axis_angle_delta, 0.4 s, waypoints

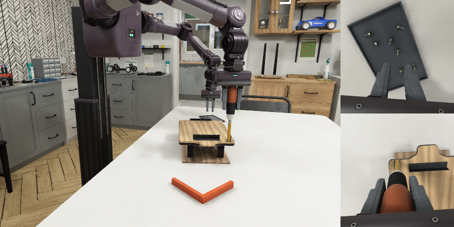R 607 -264 213, 1 -1 -100, -96 -27 0, 35. L 469 324 57, 0 0 -100, -99 -15 0, 20. Base. Camera 633 -1108 395, -27 93 -25, 96 28 1

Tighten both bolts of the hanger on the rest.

right position: 0.1 0.0 0.1; rotation: 0.00 0.13 0.99 0.5; gripper: 0.0
left position: 0.0 0.0 0.0
base: 0.0 0.0 0.0
